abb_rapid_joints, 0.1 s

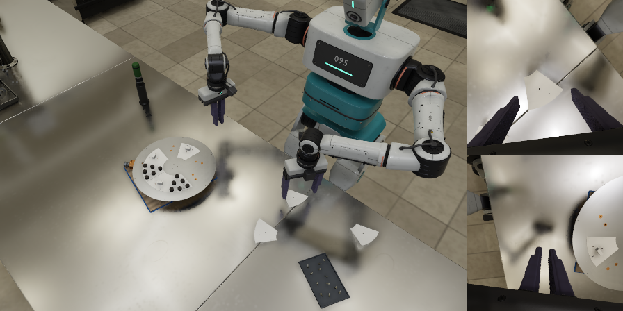R joints 98 63 -100 111 -87 86 -28, 420 -300 128, -1 1 -100, 97 -26 -1, 14. L joints 88 29 -101 102 -93 80 -51, 429 104 58, -2 2 -100, -82 57 3, 100. Torso joints 326. Base. Camera 1085 381 1025, -49 -44 -76, -68 73 1
T_ROB_R: MoveAbsJ [97.7,63.4,-100.0,111.3,-87.1,85.8,-27.7], vmax, fine, tool0;
T_ROB_R: g_MoveTo 13.5;
T_ROB_L: MoveAbsJ [88.2,29.2,-101.1,101.9,-93.2,79.9,-51.4], vmax, fine, tool0;
T_ROB_L: g_MoveTo 100.0;
Set_torso [325.8];
Set_base [0.0,0.0,0.0];

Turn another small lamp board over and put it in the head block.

T_ROB_L: MoveAbsJ [86.4,29.2,-102.0,101.4,-95.2,78.0,-51.2], vmax, fine, tool0;
